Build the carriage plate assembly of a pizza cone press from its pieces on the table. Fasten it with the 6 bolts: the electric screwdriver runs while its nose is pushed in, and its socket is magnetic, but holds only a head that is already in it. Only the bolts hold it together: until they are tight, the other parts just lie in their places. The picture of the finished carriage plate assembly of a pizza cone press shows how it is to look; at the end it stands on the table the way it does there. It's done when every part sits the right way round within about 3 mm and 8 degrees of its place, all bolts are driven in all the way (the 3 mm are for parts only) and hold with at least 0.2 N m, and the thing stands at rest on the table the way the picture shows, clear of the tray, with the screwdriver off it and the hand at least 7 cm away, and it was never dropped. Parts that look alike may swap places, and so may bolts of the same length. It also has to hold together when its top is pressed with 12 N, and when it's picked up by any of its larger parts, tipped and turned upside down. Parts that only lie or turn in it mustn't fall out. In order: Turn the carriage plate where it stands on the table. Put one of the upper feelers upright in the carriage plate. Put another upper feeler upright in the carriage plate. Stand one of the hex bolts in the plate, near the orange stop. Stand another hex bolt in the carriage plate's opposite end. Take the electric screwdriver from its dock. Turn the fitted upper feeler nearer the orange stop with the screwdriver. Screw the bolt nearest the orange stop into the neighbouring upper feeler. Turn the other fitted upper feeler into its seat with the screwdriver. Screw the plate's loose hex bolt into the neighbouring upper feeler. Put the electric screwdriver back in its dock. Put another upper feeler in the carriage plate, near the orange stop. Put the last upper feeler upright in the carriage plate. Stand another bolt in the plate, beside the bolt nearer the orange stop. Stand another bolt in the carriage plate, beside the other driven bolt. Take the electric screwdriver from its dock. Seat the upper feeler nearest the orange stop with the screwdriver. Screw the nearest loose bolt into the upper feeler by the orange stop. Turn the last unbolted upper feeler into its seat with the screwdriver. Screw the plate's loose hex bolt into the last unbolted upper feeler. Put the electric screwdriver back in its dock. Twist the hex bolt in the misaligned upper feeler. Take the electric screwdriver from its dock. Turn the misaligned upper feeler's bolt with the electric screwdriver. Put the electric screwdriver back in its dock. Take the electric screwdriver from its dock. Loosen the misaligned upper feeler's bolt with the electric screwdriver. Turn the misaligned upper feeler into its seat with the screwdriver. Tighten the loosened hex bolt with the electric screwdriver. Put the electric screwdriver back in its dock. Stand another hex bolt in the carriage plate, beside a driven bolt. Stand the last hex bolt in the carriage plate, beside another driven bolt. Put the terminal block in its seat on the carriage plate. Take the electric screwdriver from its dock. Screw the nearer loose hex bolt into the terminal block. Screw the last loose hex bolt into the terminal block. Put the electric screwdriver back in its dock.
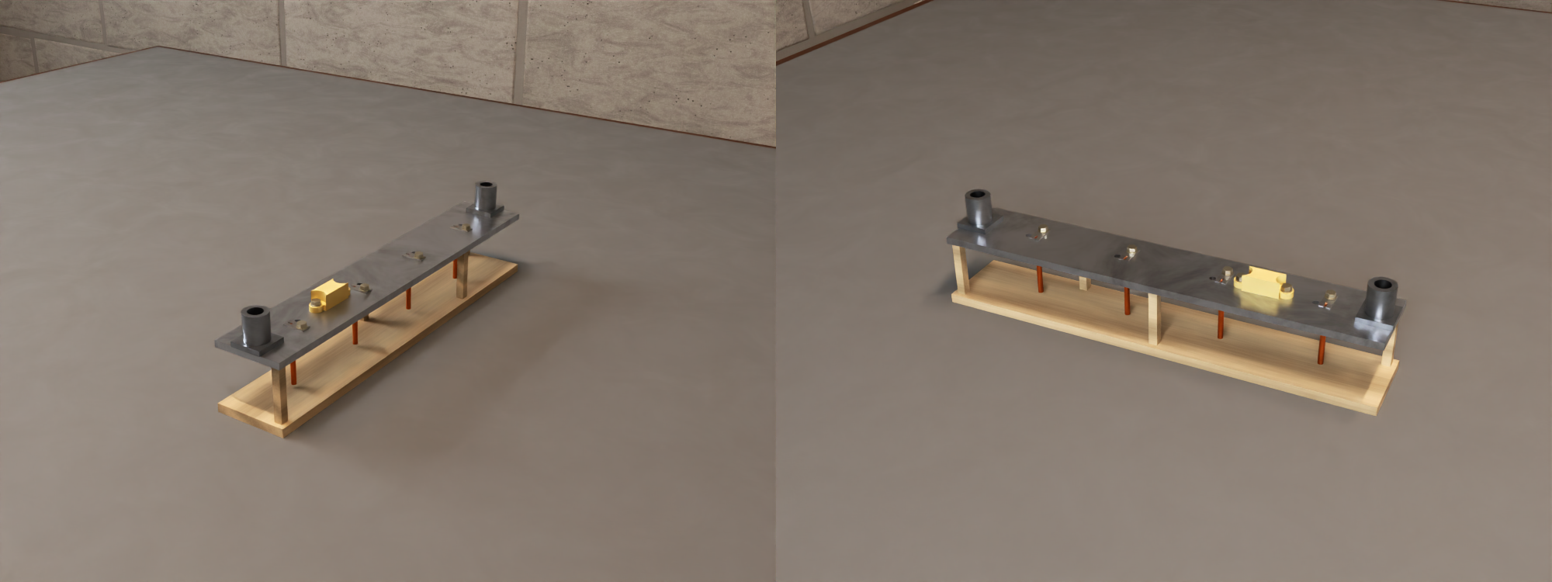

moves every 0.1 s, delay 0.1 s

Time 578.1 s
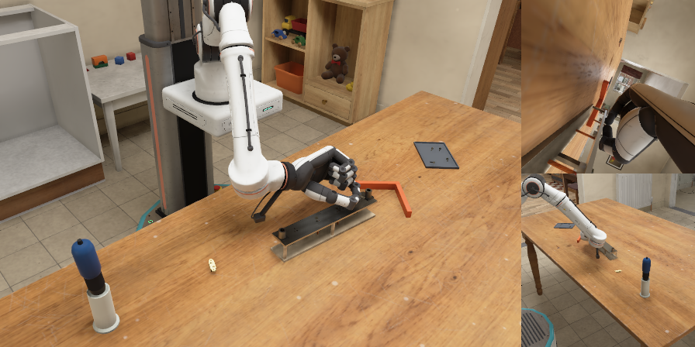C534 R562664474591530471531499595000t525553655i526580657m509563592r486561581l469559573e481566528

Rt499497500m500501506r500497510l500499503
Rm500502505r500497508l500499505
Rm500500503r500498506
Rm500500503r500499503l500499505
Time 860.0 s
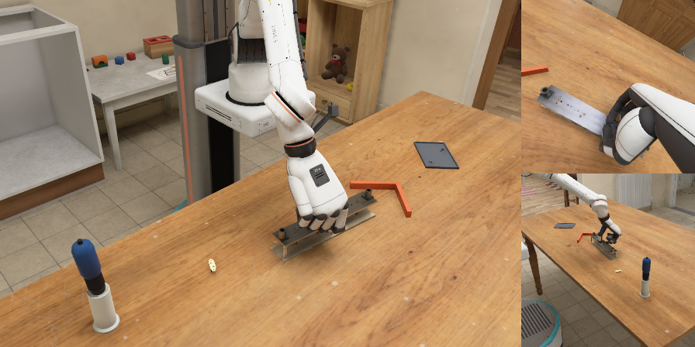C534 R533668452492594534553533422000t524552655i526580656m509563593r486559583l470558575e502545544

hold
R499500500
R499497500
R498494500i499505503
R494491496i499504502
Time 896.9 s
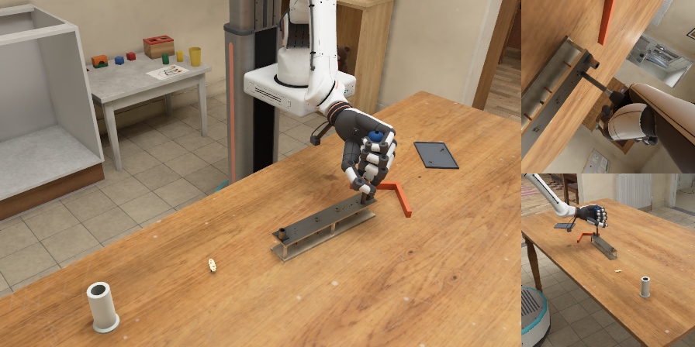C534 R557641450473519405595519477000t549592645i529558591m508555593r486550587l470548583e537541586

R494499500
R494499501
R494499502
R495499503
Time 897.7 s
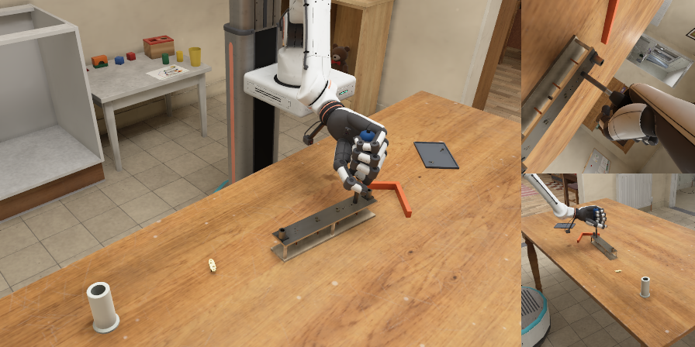C534 R552641451474519405596519477000t549591645i529558590m508555593r486550587l470548583e535540586

R499500504
R499499504
hold
hold
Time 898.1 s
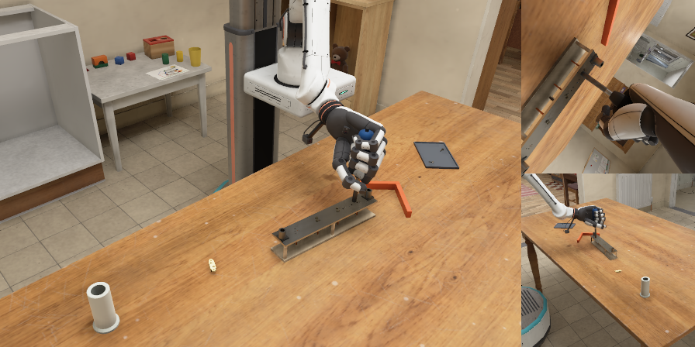C534 R552641452474519405596518477000t549591645i529558590m508555593r486550587l470547583e535540587

Ri500508494
Rm499510491
hold
Ri501508494m499509491
Rr499508490
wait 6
Rr499508491
hold
hold
hold
hold
Rl499508489
hold
hold
Ri500508494
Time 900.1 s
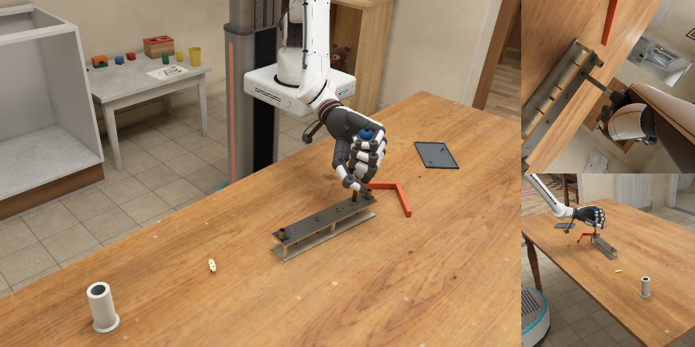C534 R552641452474519405596519477000t549592645i529558590m508555593r487550587l470548583e535540587

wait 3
R500497502m499509492
R500495502
R500492501r498508491l499507488
R500493501
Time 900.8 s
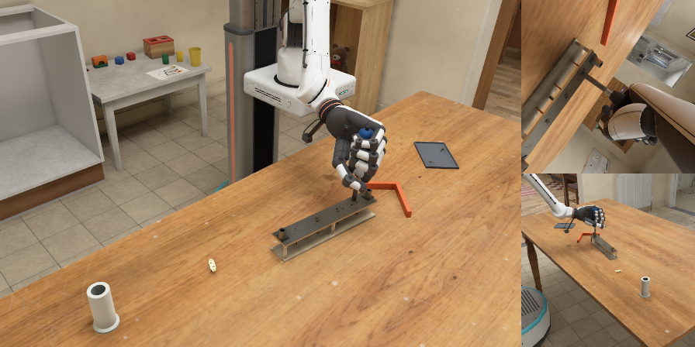C534 R552640452474518405595519477000t549592645i529559590m508555593r487550587l470548583e535539588

hold
hold
hold
Rr499508490
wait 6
Rm499508491
hold
hold
hold
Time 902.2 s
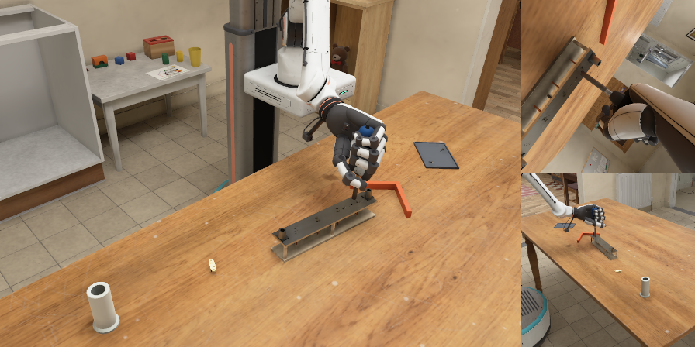C534 R552639452474518405595519477000t549592645i529559590m508555593r486550587l470548583e535539588

hold
Rm500509491
Rl499507487
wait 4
Rl500508488
hold
hold
Rm499509492
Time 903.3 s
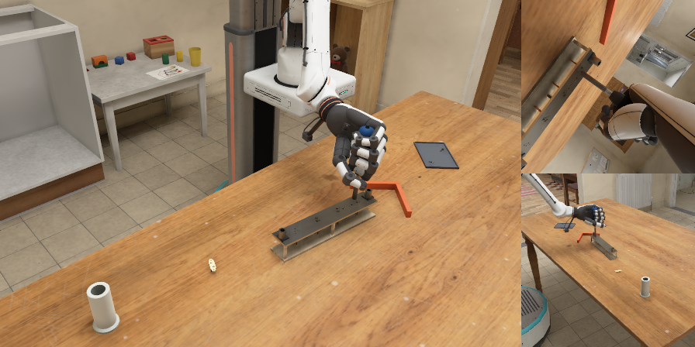C534 R552639452474518405595519477000t549592645i529559590m508555593r487550587l470548583e535539588

hold
Rr498508491
hold
Rl499507488
R500498501
R499495500
R497491498
R489489490
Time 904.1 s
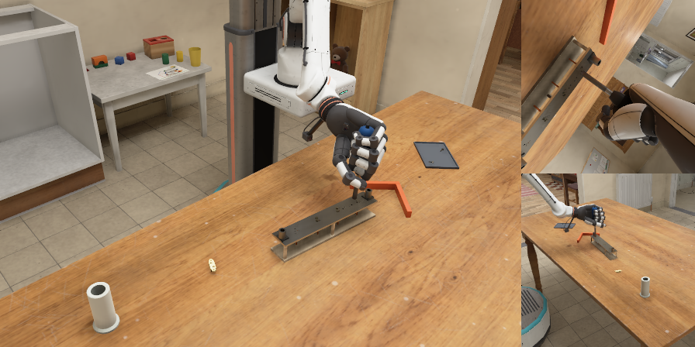C534 R552638452474518405595519477000t549592645i529559590m508555593r486550587l470547583e534539588

R480489482501500499500i501508495
R476490479
R479491482
R488495490m499509492r498508491
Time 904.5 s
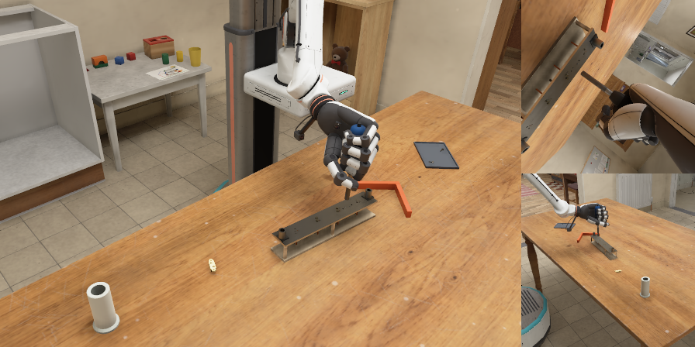C534 R544634445473519405595518477000t549592645i529559590m508555592r486550586l470548582e531540587

R494502497
Rl499507490
hold
hold
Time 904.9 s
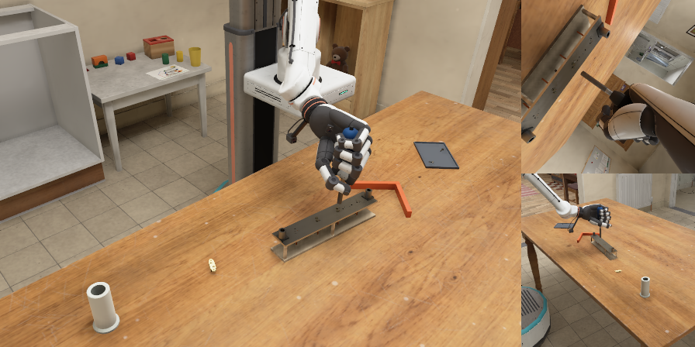C534 R541634441474519405596518477000t549592645i529559590m508555592r486550586l470548582e530542585

Rr499509491
hold
Ri500508494
Rm499509493
hold
R500499501i500507494
Rr499509492
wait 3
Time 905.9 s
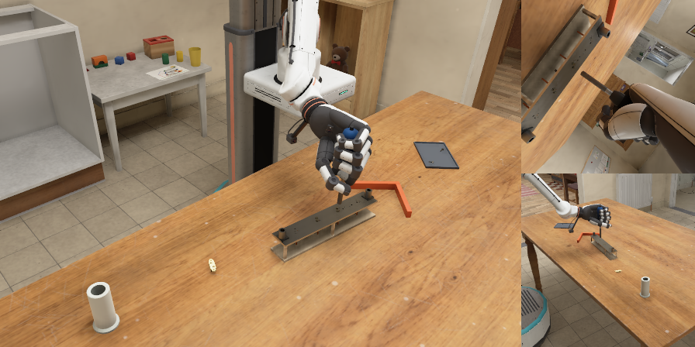C534 R541634441473518405596518477000t549592645i529559590m508555593r486551586l470548582e530542584

hold
hold
hold
Ri501507494m500509492
hold
Rr499508491
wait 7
R500499502
R499502502
R498506503500499499500
R499508502
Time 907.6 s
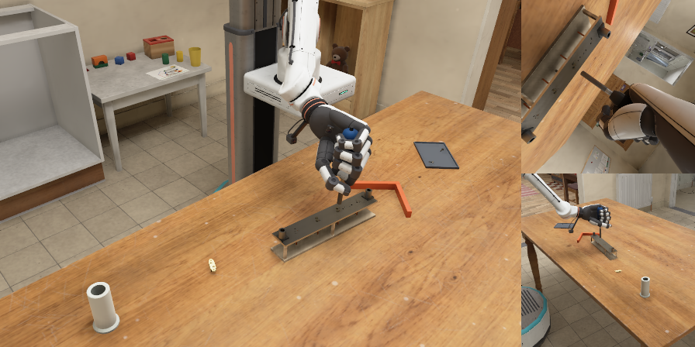C534 R541635442473519405596518477000t549592645i529559590m508555593r486550586l470548582e530542584

R499508502
R499504501500500500500
R499502501
Rr498508492
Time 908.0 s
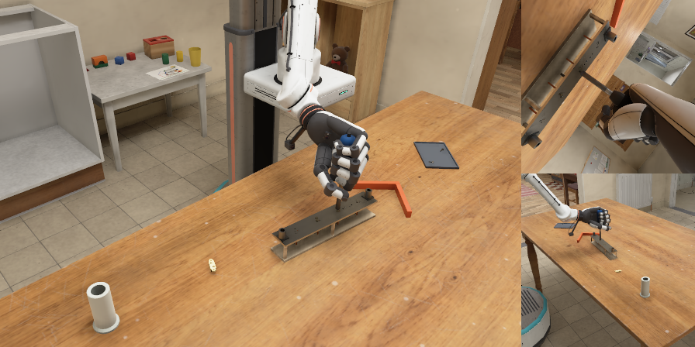C534 R540639442474518405596518478000t549592645i529559590m508555592r486550586l470548582e529544582

Ri500507493
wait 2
Rm499509493
R500500501i500507494
R500502501
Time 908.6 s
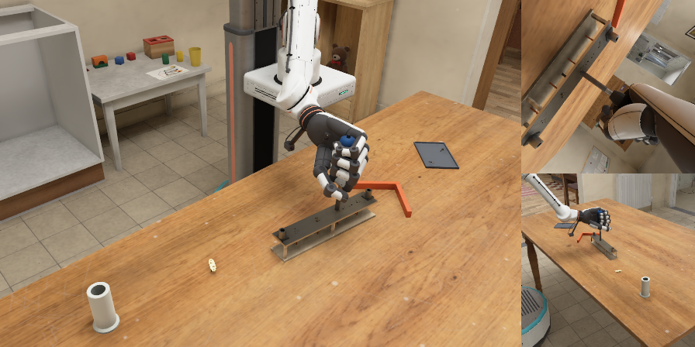C534 R540639442474518405596518478000t549592645i529559590m508555593r486550586l470548582e529544582

R500503501
R499505500
hold
hold
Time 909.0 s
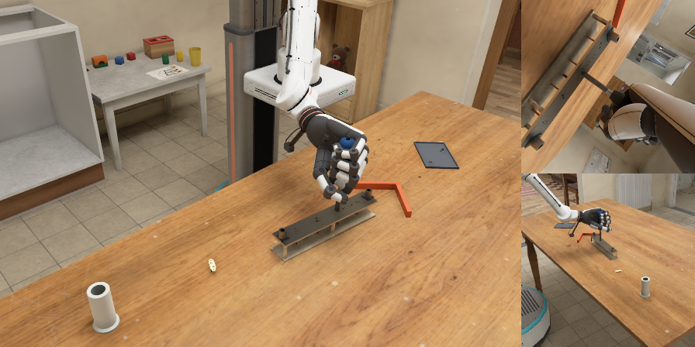C534 R540640441475519405596517478000t549592645i529559590m507555593r486550586l469548582e529545581

Rr499509492
hold
R499502500
hold
